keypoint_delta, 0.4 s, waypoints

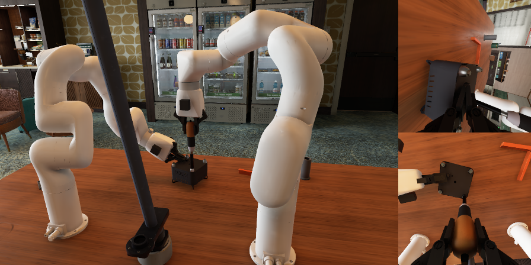R -39 316 964, 0 100 0, 94 -1 -35, 34. L -96 484 1062, 86 46 -22, 45 -89 -11, 4. Camera 582, -1 33 94, 100 2 0

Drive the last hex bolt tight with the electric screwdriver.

R500499500532501488468501512 L500503499501498499497506500
